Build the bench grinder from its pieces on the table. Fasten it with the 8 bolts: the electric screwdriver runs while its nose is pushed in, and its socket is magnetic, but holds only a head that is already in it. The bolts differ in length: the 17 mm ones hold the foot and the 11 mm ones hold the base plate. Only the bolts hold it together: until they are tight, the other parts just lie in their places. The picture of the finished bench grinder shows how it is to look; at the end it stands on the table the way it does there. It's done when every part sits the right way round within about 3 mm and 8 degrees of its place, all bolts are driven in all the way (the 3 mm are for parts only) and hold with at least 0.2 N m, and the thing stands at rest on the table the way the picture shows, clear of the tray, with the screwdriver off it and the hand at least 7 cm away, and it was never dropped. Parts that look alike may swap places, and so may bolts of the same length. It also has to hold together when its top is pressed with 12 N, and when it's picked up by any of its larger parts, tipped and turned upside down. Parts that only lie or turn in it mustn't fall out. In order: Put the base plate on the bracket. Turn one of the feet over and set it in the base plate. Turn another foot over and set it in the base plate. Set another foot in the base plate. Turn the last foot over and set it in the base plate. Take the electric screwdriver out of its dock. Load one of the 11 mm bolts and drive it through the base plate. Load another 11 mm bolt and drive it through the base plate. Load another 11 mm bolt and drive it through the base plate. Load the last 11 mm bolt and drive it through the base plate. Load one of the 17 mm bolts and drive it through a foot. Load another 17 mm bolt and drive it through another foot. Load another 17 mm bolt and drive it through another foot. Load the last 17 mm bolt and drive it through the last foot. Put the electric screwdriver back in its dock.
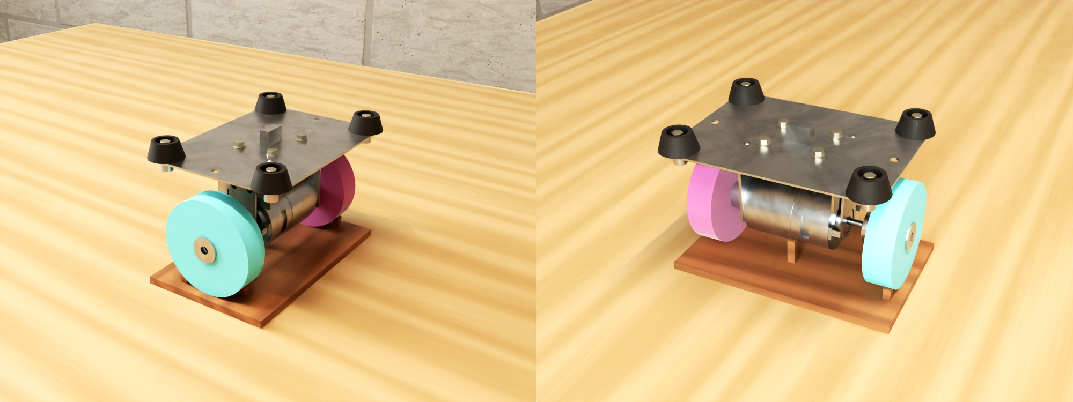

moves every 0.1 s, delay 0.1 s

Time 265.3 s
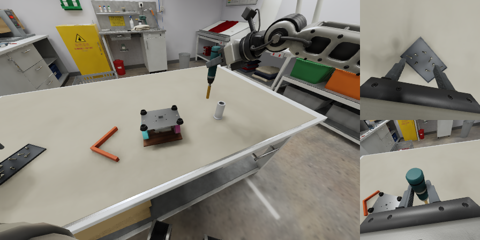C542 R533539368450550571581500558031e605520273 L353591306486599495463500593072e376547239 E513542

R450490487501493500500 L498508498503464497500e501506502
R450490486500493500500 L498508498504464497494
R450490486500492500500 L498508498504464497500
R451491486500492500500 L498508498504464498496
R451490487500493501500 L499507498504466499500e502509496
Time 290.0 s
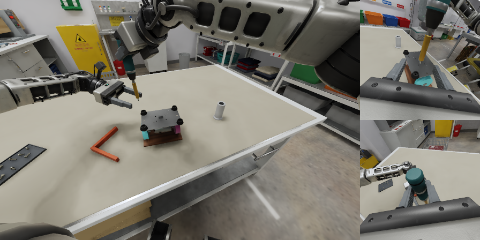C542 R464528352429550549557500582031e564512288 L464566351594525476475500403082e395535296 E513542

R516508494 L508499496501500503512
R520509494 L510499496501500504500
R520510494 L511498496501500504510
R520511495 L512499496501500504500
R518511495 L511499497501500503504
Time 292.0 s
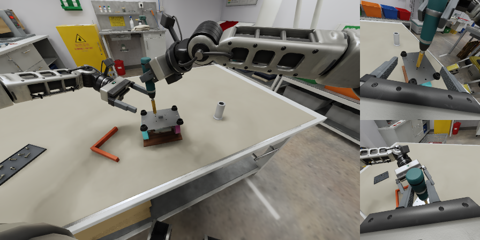C542 R479542347429550549557500582031e581517286 L472566348591534476475500403110e394533296 E513542

hold
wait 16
R500500500
R500501500
R500502500
R500502500
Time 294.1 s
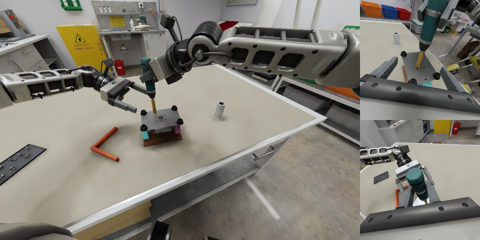C542 R479542347429550549557500582031e581518286 L472566348591534476475500403110e394533296 E513542

R500502500
R500502500
R500502499
R500501499
R500501500
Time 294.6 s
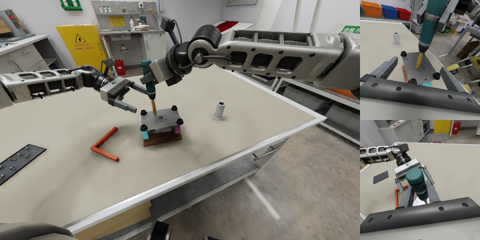C542 R479544347429550549557500582031e581518286 L472566348591534476475500403110e394533296 E513542

hold
hold
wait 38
L499500500
R500500500 L495499501
R500502500 L489498502
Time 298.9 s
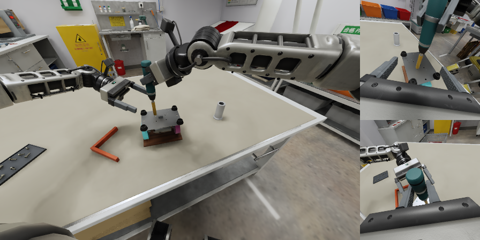C542 R478544347429550549557500582031e581518286 L472566348591534476475500403110e394533296 E513542

R500504500 L480497503500499501500
R500505499 L471497503501497502497e493496490
R500505499e500501500 L463499501501493504507
R500506500 L458502498501488507496
R499506500 L457508493500484510500
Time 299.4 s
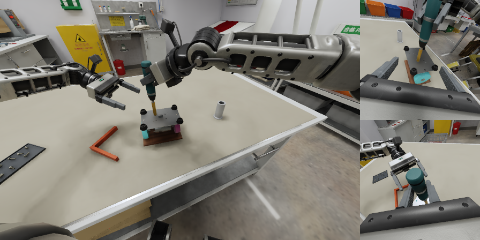C542 R478545347429550549557500582031e581518286 L459564350591538482480500402107e390531291 E513542

L457512489500480512491
R499505500 L456514486499478513500
L455515484498477514495
R500506500 L454516484497477514500
L453515484496477514496
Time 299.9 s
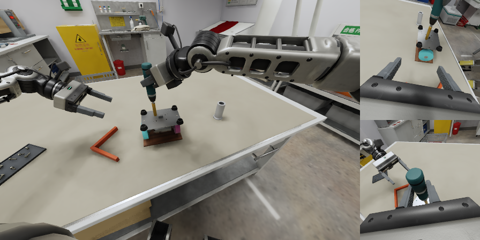C542 R479546347429550549557500582031e582519286 L436570344581557514517499401093e377536266 E513542

L453515482494477513500
R499505501 L454515482493477513495e499510462
L455515481492477512500
R499505501 L455514481491477511495
R500505500 L455514481490477510500
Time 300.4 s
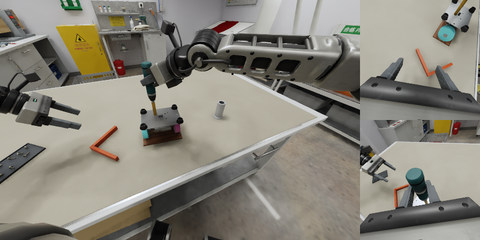C542 R479545347429550549557500582031e582518286 L410577335553576537557500418084e375541243 E513542

L455516480489477510496e503497480
L456515479489478509500
L455515478488477508495
R499506501 L454515477487477507500
L455514477487477506495e501495495
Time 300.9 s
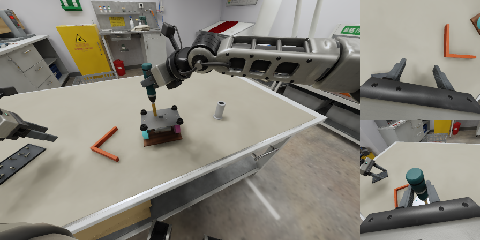C542 R479546347428549549557500582031e582519286 L386586325522590537586499449070e376539232 E513542

L456514476486477505500
R500506500 L457514477486477503496
L458513477486477502500
L458512477486477501496
L462511479487480500500e498498512
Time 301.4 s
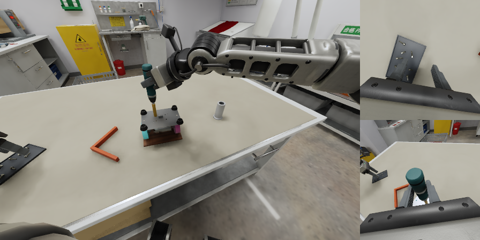C542 R479547347428549549557500582031e582519286 L362593313503598518600499490061e376536232 E513542

L468509482489483500500
R500506501 L477507487492488500500
L485505491495492500500
L493503496
L498501499
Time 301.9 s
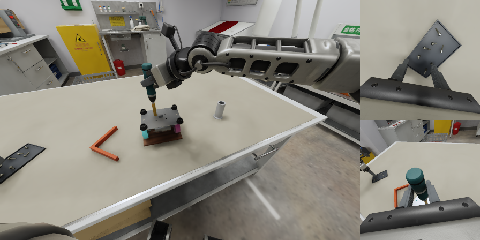C542 R479546347428549549557500582031e582519286 L347597304500600501598499518057e375534238 E513542

hold
hold
hold
hold
hold
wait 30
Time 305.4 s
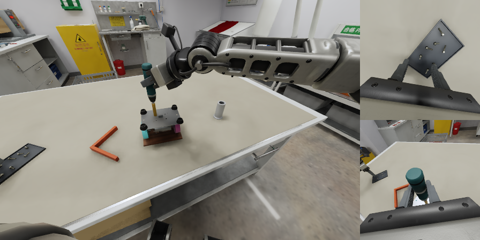C542 R479546347428549549557500582031e582519286 L346597304500600500598500519057e375534238 E513542

hold
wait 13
L500501500500500500477
R500505500 L500506500
R500504500 L499511500500499500460
R500501500 L499515500500499500476
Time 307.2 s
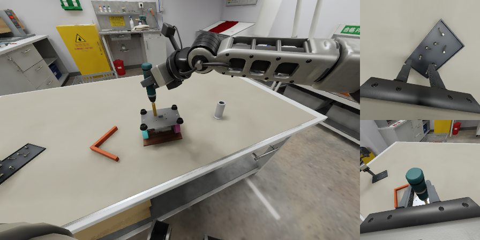C542 R479546347428549549557500582031e582519286 L346598304500600500598500519034e375534238 E513542

R500499501 L500516500
R500497500 L500513501
R500493500 L500509501
R500488499 L501505500
R500483499 L500502499
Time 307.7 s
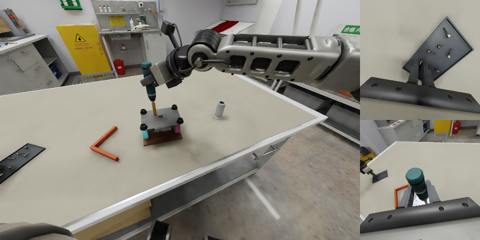C542 R479545347429550549557500582031e582519286 L346605304500600500598500520009e375534239 E513542

R500484500 L500502500500500500503
R499484500 L500502500499500500491
R499487500
R500490500 L499501500500500500500
R500494500
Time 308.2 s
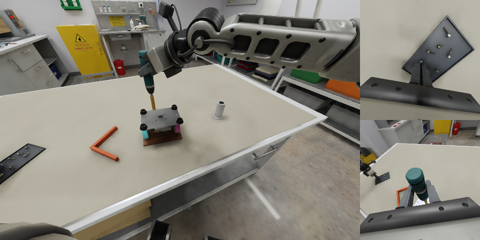C542 R478537347429550549557500582031e581515286 L346605304500600500598500520003e375534240 E513542

hold
hold
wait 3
L500499500
L500493500
L499484500
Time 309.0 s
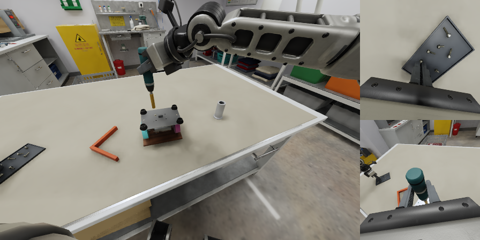C542 R478536347429550549557500582031e581515286 L346605304500600500598500520003e375534240 E513542

R501499500 L500480500e500501496
L500482500
L500488500
hold
L500499500
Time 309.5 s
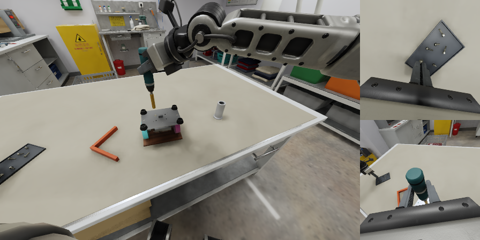C542 R478536347429550549557500582031e581515286 L346597304500600500598500520003e375534238 E513542

hold
R500499500
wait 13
R498497500 L503498502501502500500
R494495501 L508495505503505500500
R486490503 L517492511507509501500
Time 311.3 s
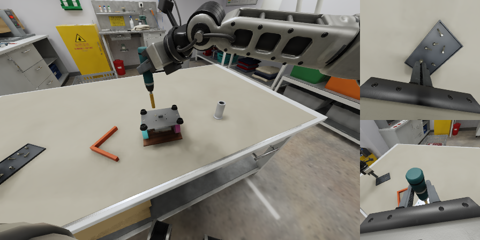C542 R478535347429550549557500582031e580515286 L347596305500600501598500518003e375534238 E513542

R478485506 L526489516510514501500
R474482507 L534486521512519500500
R474482507 L540485524514523499500e502508488
R479486506e476493501 L544484526516524498500
R485490504 L545483527516524497500e502510494
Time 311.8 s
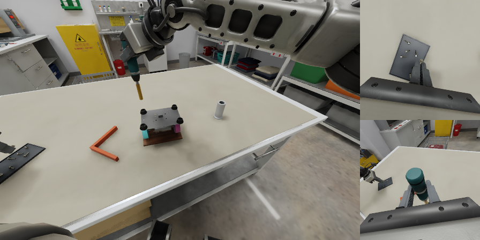C542 R467528351429550549557500582031e568512288 L362590313502598519599500490003e376535232 E513542

R493495502 L546484526516524495500
L546487526515525494500
L546488525514525492500
R500498500 L547487526514524491500e498510514
R500498500 L547488525513524490500
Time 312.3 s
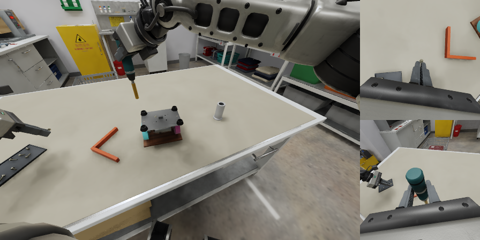C542 R463528352429550549557500582031e564512288 L389583328529587540582499443003e376541233 E513542

L548488524513525489500
L549488522512525487500
L549489521510525486500e498502532
L549490520509525486500
L549490519508525485500
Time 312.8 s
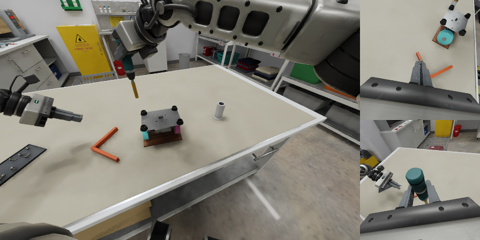C542 R463527352429550549557500582031e563511288 L416577339565567535548499412003e375543246 E513542

L549491518506525484500
L549492517505525484500
L548494517503525484500
L546494517502524484500
L543494516501522484500
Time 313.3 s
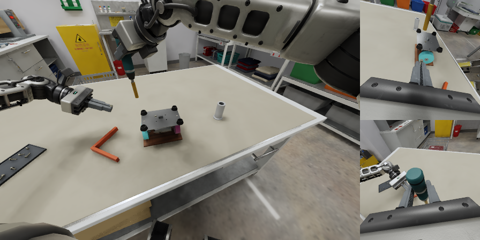C542 R463527352429550549557500582031e563511288 L442573348591542502502499400003e380534274 E513542

L540495513500519486500
L535496508499514490500
L531496503499509494500
L524496499
L518497497
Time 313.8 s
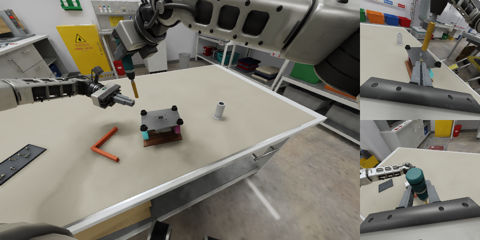C542 R463527352429550549557500582031e563511288 L461570352594524476475500403003e396533298 E513542

L512498496
L506498498
L502498500
L501498500500501500500
hold
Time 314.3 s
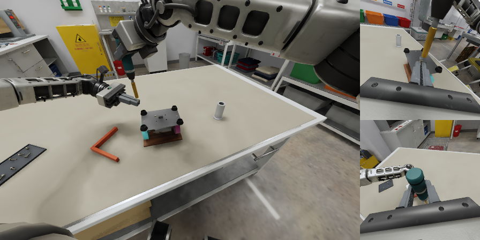C542 R463527352429550549557500582031e563511288 L466570351594525476475500403003e396533298 E513542

hold
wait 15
L500499499
L500498499
L500497498
L500496498
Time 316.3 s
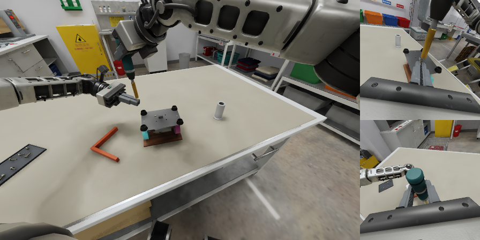C542 R463527352429550549557500582031e563511288 L466569351594525475475500403003e396533298 E513542

L500496499
L500497500
L501497500
L500497500
L500497500
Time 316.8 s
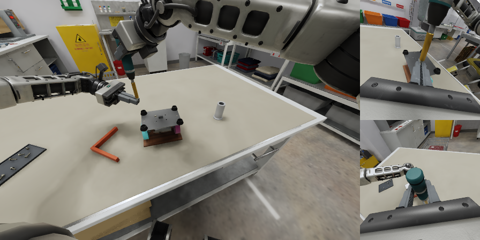C542 R463527352429550549557500582031e563511288 L466567350594524475475500403003e396532298 E513542

hold
hold
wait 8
L500498500
L500496500
L500495500
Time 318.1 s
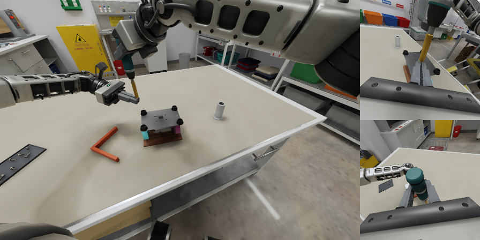C542 R463527352429550549557500582031e563511288 L466567350594525475475500403003e396532297 E513542

L500494500
L500495499
L500495499
L500497500
L501497500500500499500
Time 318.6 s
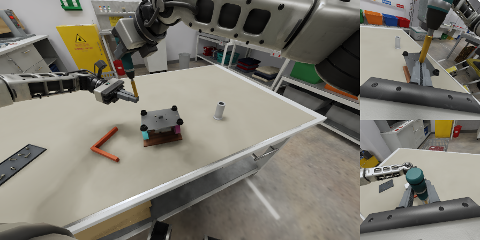C542 R463526352428550549557500582031e564511288 L466565350594525476475500403003e395531297 E513542

hold
L500498500
hold
hold
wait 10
L500499500500500500514
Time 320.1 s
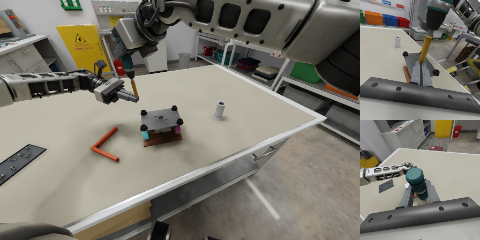C542 R463526352428549549557500582031e564511288 L466565350594525476475500403003e395531297 E513542

L500500500500500500506
L500501499500500499510
L500502499
L500503500500500500530
L498503500
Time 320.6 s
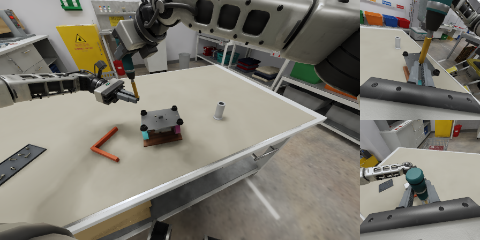C542 R463527352429550549557500582031e563511288 L466565350594525476475500403009e395532297 E513542

L497502500500500500540
R504500498 L497501500500500500540
R509501497 L501501499500500501536
R519504494 L510500496500500502500
R527507490 L519500493501500503511
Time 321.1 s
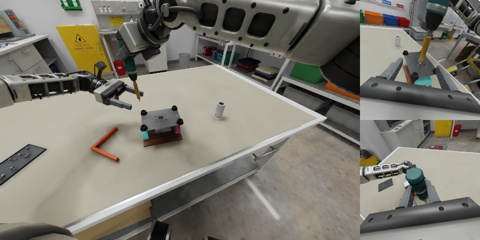C542 R466528351429550549557500582031e566511288 L466566350594526476475500403085e395532297 E513542

R533509489 L524499491501500504500
R535510489 L526499490501500504510e501492500
R535511490 L526500491501500504500
R534511490 L525500492501500504504
R527512491 L519500493
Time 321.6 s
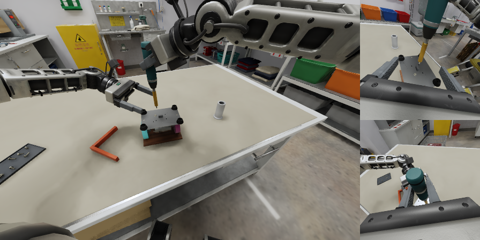C542 R483533345429550549557500582031e584513284 L479565345591532476474500403110e395528297 E513542

R518514493 L513500494500500501500
R509516496 L506500497500499501500
R504515499
R500511500 L500500500500500500500
R500505500 L500500500
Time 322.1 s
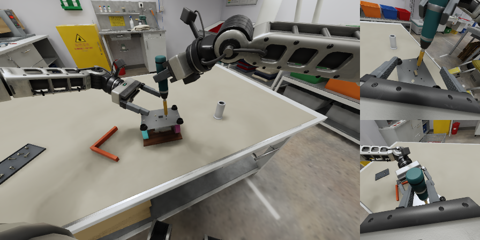C542 R490541342429550549557500582031e593517281 L483565343591535477475500403110e396527297 E513542

hold
R500500500
R500500500
hold
hold
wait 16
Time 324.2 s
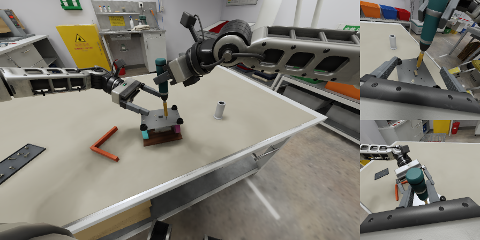C542 R490542342429550549557500582031e593518281 L483565343591534477475500403110e396527297 E513542

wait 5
R500500500
R500501500
R499501500
R499501500
R500502500
R500502500
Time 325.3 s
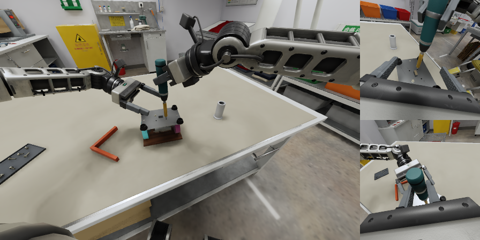C542 R490542342429550549557500582031e592518281 L483565343591534477475500403110e396527297 E513542

R500502499
hold
R500501500
hold
hold
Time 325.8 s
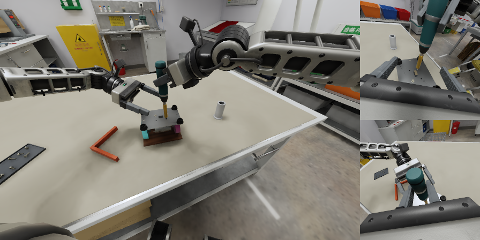C542 R490543342429550549557500582031e593519281 L483565343591534477475500403110e396527297 E513542

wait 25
R500500500 L497499500
R500501500 L492498501
R500503500 L483496503
R500505500e501499500 L474495505498499501500
R500505500 L467497505493496503500
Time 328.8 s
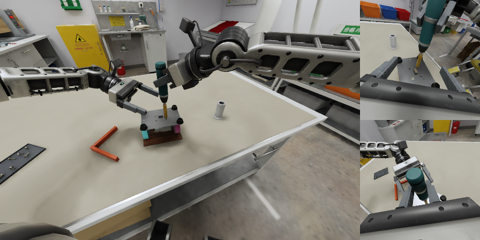C542 R490544342429550549557500582031e592519281 L480564344591534477475500403110e395527296 E513542

R500505500 L463500504488492506494
R500506500 L462505501483488509500
L464509498478485511494
R500505501 L467511496474482512500
R500505501 L467511496473481513497e487509479
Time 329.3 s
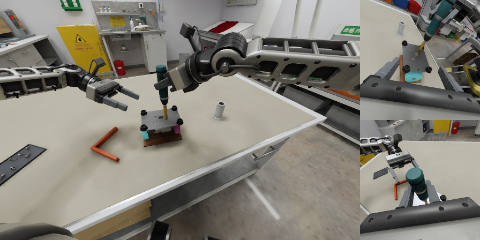C542 R490546342429550549557500582031e593520281 L461566346589541483494474404100e388528288 E513542

L466511496474480513500
R500505501 L465512495474479512496
L465512494475478511500
L465513494475477511496
L465513494475477511500
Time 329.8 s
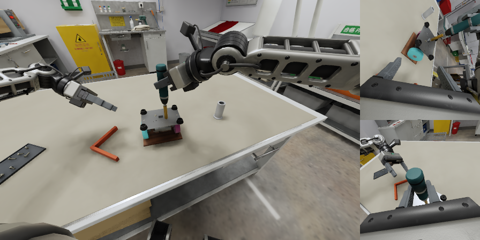C542 R490545342428550549557500582031e593520281 L442571343583556493537437432093e382531277 E513542

R500505501 L465513493476476511496
R500506500 L464513493477475511500
R500506500500500500500 L463512492477475510497
L463512492478474510500
R499505501 L463513491479473510496
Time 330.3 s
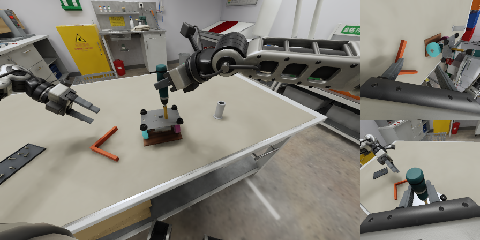C542 R490546342428549549557500582031e593520281 L423578340571571500570430487082e378536268 E513542

R499505501 L463513491480472510500
L463512492481472510497
L463512491482472510500
L462512489482471510496
R500505501 L462512489483470510500
